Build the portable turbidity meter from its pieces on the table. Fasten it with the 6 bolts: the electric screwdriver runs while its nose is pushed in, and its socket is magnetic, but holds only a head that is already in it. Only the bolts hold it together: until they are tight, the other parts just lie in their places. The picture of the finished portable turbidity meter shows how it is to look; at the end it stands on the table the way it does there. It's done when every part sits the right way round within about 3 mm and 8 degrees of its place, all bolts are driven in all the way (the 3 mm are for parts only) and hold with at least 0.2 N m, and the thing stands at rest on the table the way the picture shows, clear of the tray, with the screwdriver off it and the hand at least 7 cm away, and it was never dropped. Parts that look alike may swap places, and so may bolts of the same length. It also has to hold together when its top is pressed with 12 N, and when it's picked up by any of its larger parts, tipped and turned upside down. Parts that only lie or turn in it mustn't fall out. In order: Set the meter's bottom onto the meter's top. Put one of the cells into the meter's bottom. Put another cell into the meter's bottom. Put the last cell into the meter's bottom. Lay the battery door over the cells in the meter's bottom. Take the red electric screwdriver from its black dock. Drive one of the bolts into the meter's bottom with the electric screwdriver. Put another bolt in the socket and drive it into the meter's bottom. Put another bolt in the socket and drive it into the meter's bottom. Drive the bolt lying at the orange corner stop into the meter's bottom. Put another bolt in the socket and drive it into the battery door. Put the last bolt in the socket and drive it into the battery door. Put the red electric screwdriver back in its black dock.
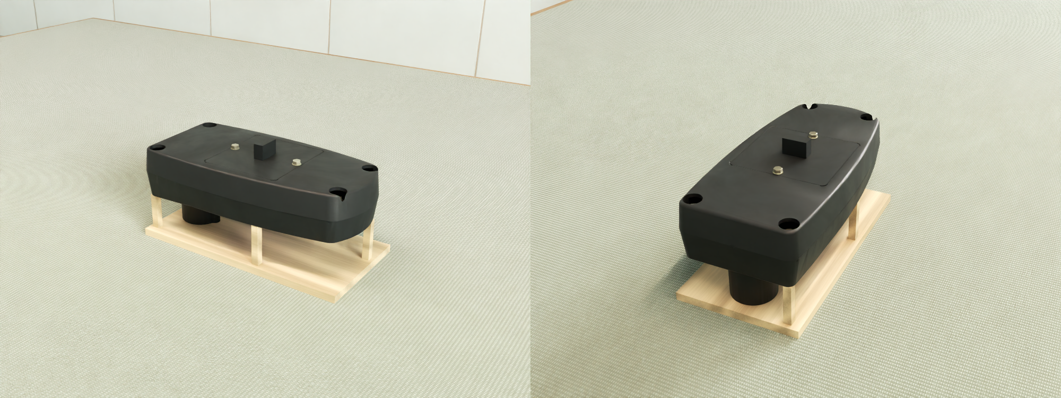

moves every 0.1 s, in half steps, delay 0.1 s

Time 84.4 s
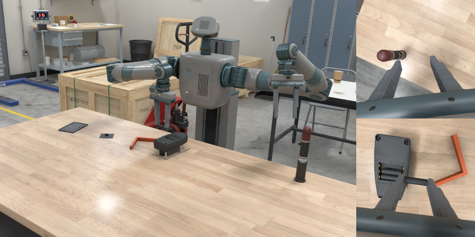C517 R490645684500600502423499564051e431592739 L620608620502596471400503502063e671591689

R544524453496498500500 L612476445491482504500
R522526479 L584500462493486503500e515514518
L550522479494492500500
L521526492
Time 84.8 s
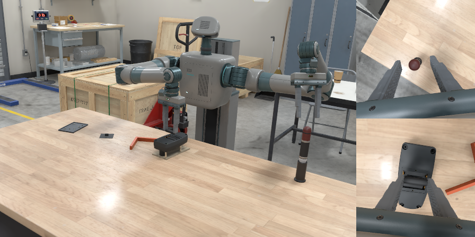C517 R498649676500600501423499563051e437594735 L637606611503595468400500493063e673593692

hold
hold
hold
hold
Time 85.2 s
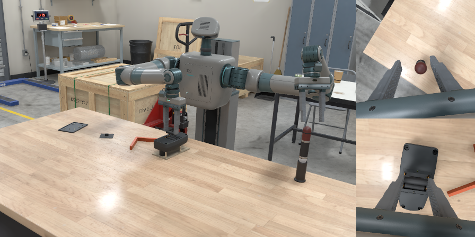C517 R498649676500600500423500563051e437594735 L639609611504594466400501492063e674594693

hold
hold
R499498503
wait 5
R499500503
R499510503
R496522501
R496530501
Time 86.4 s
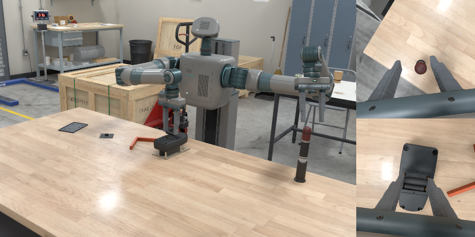C517 R498651676500600500423500563051e437595735 L639609611504594466400501492063e674594693

R496534501
R497528503500500500500
R499520503
R499510503
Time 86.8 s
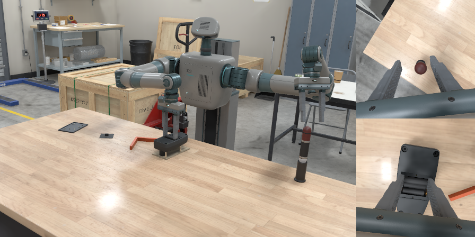C517 R497656676500600501423500563051e437598735 L639609610504594466400501492063e674594693

R499504503500500500514
R499500503500500500507
hold
hold
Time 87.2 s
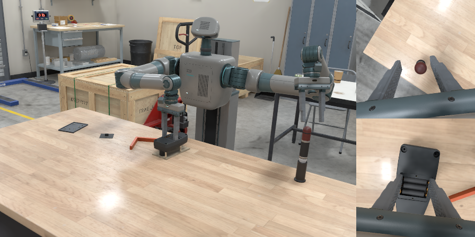C517 R497656676500600501423499563058e437598735 L639609611504594466400501492063e674594693

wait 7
Re506490498
Le499500498
Re506492498
hold
